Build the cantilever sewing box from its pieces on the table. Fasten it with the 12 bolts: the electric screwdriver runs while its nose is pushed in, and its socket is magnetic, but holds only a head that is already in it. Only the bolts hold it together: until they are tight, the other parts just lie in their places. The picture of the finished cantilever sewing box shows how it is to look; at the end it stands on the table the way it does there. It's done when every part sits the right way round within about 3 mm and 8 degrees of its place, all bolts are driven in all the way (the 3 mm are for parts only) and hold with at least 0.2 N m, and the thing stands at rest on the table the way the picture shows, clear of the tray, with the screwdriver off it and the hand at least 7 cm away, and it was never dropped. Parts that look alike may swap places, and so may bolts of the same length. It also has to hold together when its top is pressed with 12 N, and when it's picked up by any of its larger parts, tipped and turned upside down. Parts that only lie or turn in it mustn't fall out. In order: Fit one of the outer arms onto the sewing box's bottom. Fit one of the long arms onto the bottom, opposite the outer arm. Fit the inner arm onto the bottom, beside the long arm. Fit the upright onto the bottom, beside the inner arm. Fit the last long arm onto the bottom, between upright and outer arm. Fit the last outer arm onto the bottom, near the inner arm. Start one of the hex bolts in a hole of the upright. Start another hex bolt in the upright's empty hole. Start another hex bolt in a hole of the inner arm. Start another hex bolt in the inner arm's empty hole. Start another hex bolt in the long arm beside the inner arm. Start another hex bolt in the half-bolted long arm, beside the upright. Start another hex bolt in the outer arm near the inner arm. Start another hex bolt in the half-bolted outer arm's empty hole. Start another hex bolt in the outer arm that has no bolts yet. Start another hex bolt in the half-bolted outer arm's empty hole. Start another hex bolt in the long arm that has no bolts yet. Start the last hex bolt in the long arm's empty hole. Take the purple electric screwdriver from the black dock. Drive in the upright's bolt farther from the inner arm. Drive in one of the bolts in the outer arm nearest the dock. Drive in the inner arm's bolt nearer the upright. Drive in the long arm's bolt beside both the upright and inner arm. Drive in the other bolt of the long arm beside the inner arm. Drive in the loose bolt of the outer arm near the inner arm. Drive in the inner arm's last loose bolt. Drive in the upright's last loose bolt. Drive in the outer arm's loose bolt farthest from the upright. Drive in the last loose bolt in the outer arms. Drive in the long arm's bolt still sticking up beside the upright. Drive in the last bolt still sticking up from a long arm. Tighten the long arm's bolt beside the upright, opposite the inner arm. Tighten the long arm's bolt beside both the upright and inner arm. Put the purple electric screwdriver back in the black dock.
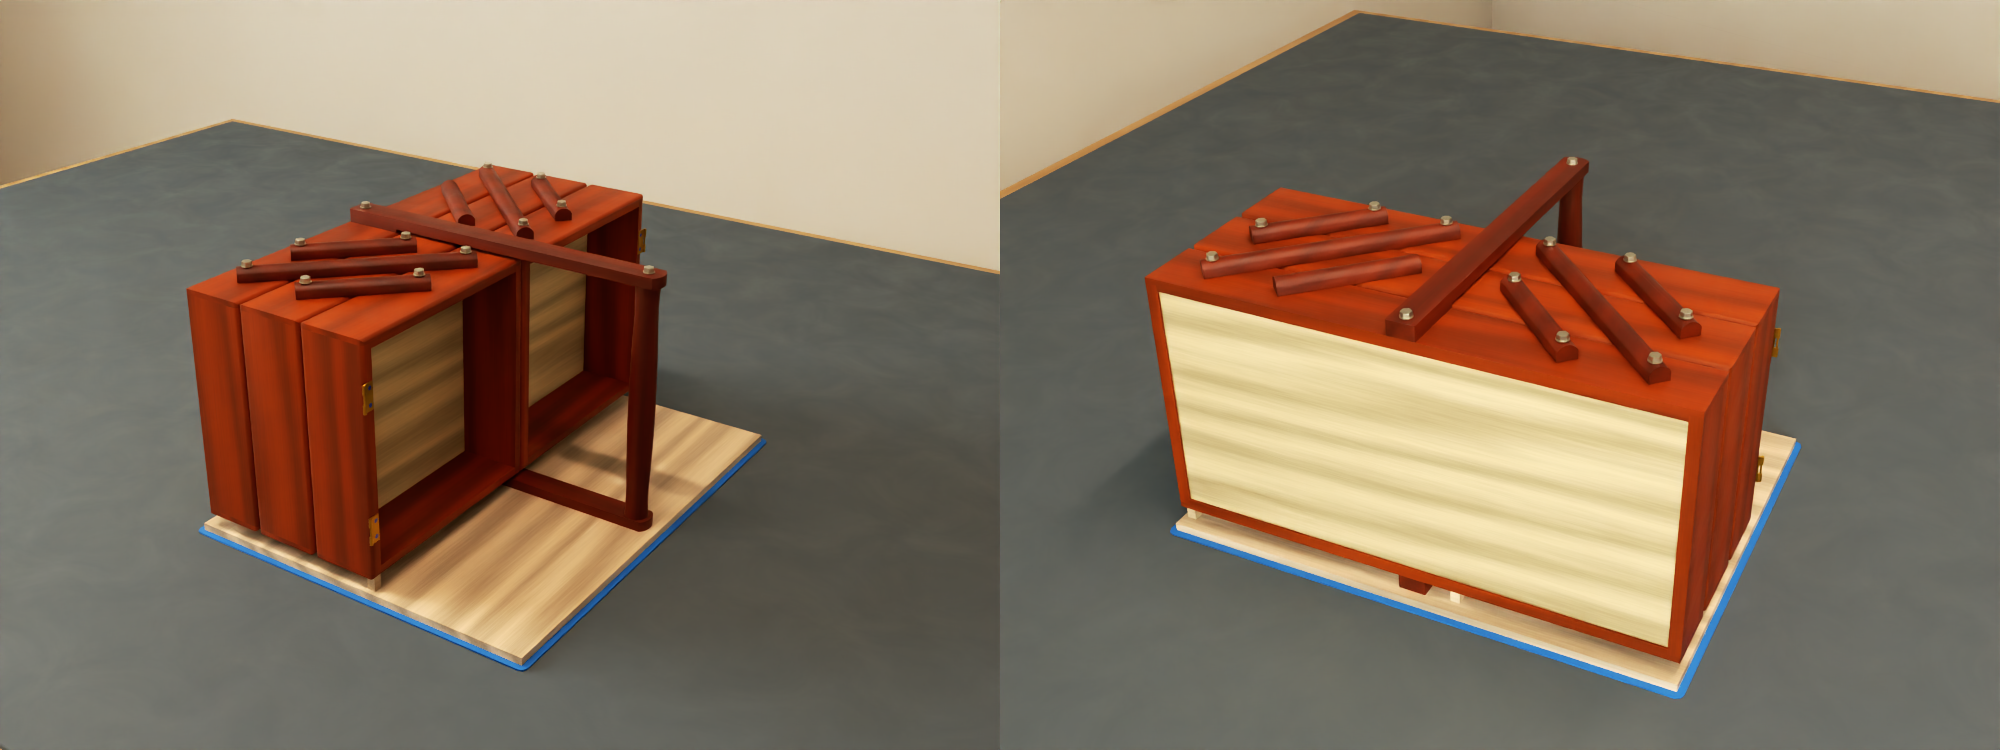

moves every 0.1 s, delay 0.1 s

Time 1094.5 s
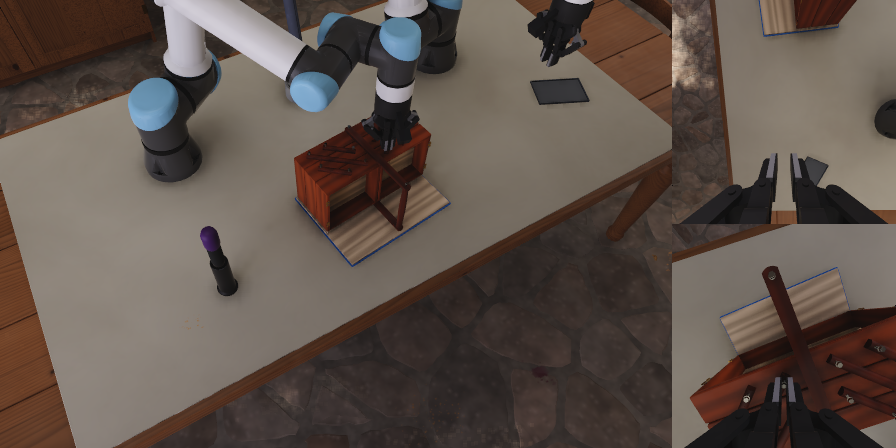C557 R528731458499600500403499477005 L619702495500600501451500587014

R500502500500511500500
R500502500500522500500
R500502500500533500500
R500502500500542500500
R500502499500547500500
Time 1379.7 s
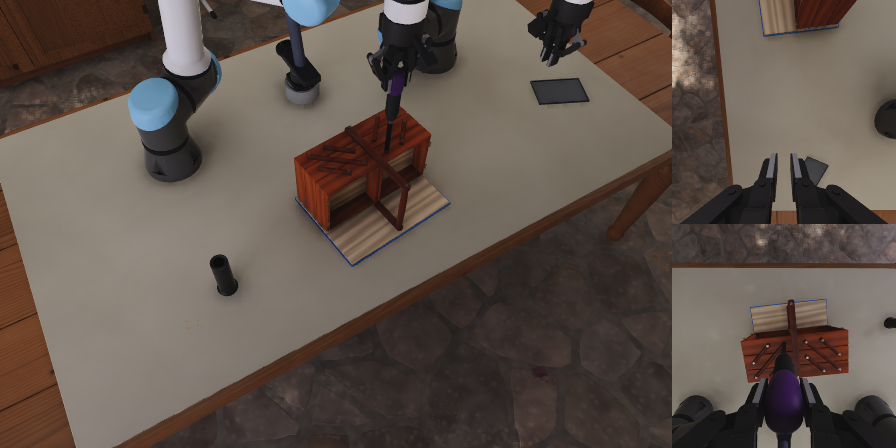C557 R529685457500600500413500450035 L619702495500600501451500587014

R500505500
hold
hold
hold
hold
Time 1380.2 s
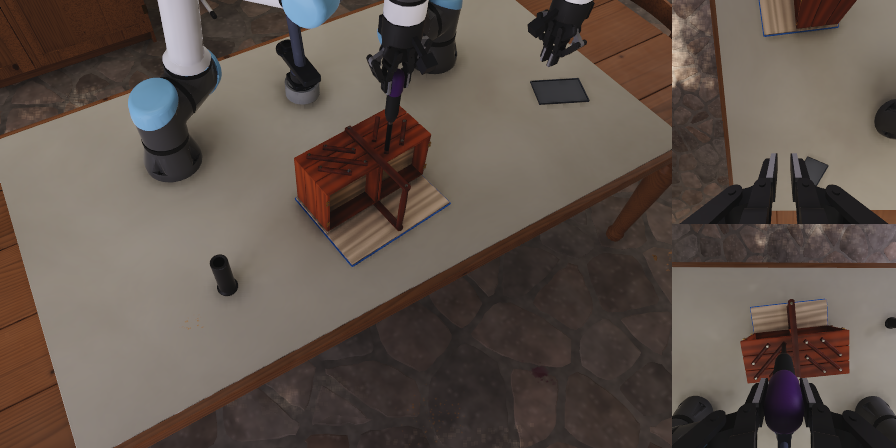C557 R529686457500600500413500450035 L619702495500600501451500587014

R500503500
R500504500
hold
hold
R500504500
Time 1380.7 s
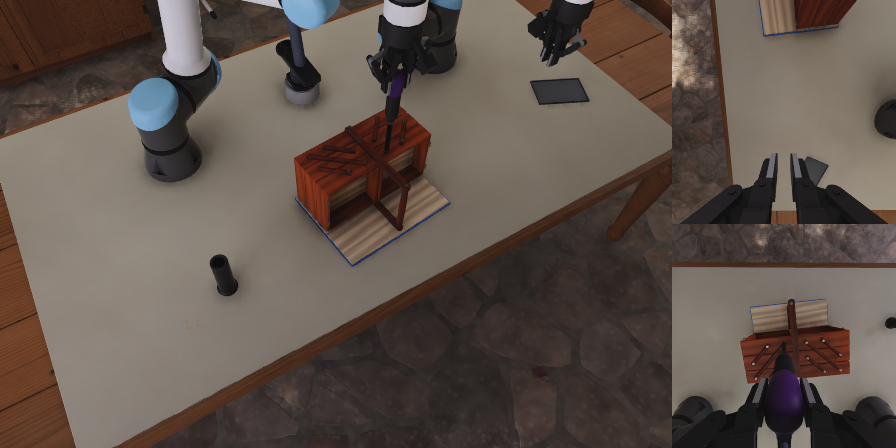C557 R529687457500600500413500450035 L619702495500600501451500587014

hold
hold
hold
hold
R500504500
